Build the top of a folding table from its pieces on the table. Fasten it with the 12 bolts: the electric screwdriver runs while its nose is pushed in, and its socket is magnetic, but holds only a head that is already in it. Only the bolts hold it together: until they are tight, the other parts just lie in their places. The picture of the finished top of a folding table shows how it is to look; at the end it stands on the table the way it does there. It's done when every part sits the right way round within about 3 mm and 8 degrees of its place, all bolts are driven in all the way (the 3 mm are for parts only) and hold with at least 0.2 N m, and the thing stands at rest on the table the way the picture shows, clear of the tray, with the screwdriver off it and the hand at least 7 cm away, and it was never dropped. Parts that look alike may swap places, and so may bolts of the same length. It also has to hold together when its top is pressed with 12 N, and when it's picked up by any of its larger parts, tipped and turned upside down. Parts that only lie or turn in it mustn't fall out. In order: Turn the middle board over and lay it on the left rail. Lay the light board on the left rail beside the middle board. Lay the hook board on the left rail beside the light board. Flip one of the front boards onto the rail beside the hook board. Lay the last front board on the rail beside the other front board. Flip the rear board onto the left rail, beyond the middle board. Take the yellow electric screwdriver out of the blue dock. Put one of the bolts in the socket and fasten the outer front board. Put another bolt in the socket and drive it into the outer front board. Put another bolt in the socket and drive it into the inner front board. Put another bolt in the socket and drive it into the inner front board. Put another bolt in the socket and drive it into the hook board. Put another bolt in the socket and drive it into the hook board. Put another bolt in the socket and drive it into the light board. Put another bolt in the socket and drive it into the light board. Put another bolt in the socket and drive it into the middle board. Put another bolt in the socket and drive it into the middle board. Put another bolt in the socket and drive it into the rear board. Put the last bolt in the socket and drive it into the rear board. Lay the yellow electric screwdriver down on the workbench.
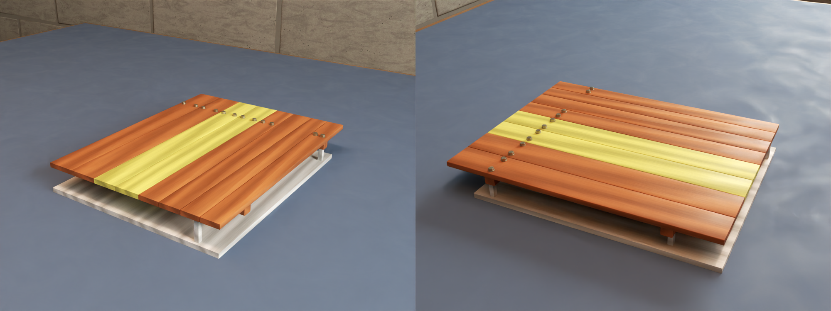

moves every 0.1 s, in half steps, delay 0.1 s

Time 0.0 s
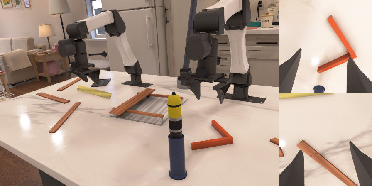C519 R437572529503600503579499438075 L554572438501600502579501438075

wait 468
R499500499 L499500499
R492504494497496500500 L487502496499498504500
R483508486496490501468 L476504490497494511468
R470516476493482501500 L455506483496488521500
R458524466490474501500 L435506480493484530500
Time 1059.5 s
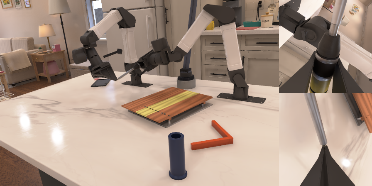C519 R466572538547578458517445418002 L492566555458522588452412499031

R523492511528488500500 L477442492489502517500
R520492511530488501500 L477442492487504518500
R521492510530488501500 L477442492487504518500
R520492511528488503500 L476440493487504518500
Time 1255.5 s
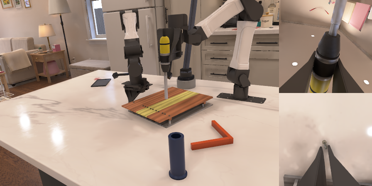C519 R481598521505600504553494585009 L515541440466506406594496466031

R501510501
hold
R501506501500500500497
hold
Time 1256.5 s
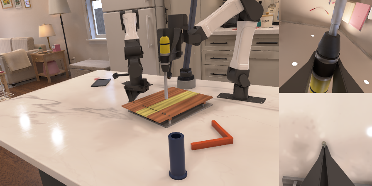C519 R481599521505600505553494584001 L515541440466506406594496466031

hold
R499506499
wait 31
R499504499 L487466501494504514500
R499500499 L482468510494510511500
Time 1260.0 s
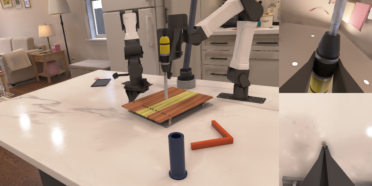C519 R481599521505600505553494584002 L515541440466506406594496466031

R501496499 L475470520493518507500
R500488497 L465474535489526503500
R497478497499504499500 L455474554487536499500
R500472494499506496500 L448470567484544496500
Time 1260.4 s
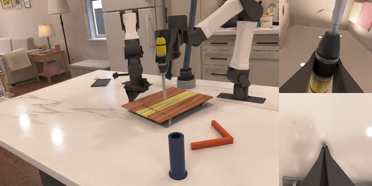C519 R481598521505600505553493584002 L511542444456506410589490456031

R497468492499514493500 L448466575480550494500
R496468490499524490500 L451464583477552494500
R494470489500536486500 L458460588476554496500
R494472489501544482500 L463456593476554499500
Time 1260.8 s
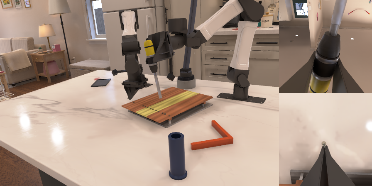C519 R480593520509599505560491579002 L502545458431507428568472432031

R494476489503550477500 L470454598473554501500
R494480492506554475500 L476452603472554503500
R493482493507558473500 L480454605470554504500
R494482494507558473500 L483456605470554507500
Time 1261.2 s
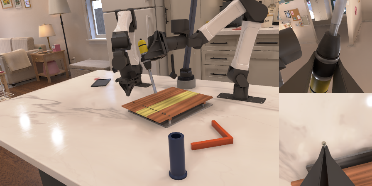C519 R479588518524597500581479555002 L497546477410508458534454418031

R493482496507558473500 L486460605469554511500
R493480496506556472500 L489460605469554514500
R492480497507556470500 L493460606469554517500
R493480501507556470500 L494458605470554521500
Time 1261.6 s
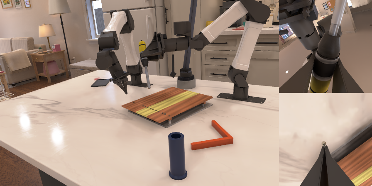C519 R478585517541591491590462519002 L495549498401510493499438422031

R494480503508556469500 L496460609472554525500
R496478507510554467500 L497462613472554528500
R494476508507552467500 L499472615473554530500
R493474510506554466500 L500482613475554531500
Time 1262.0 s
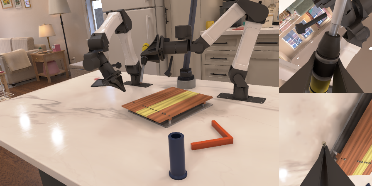C519 R476581517553582479581443483002 L496552519405510529474424440031

R494476514506552466500 L500488607479550533500
R499478516506548466500 L502488600482546533500
R503478520504540470500 L503484588486540534500
R507478521504534476500 L503480571490534533500
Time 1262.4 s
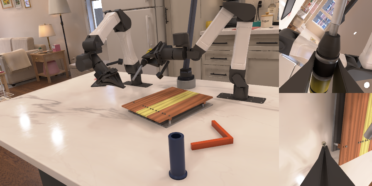C519 R475577520560570462554429456002 L498560540420511558463414465031

R510480521501524482500 L500474554493526530500
R513484518500516489500 L497466537497518528500
R511488514499510493500 L494454523
R510490510 L492446511
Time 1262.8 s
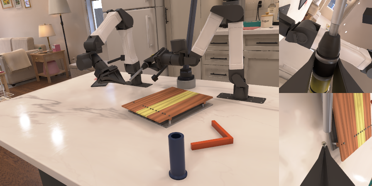C519 R477573524562563452536424446002 L500567551431512572462410478031

R506494506 L490442507504502524500
L492444506
hold
hold
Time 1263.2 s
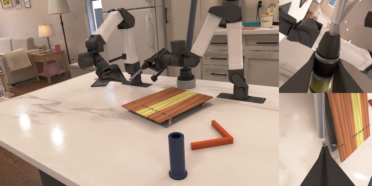C519 R478572526562562451534423445002 L500567552432511572462410479031

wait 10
R503498506
R504500510
R504500510499500501500
R504500507
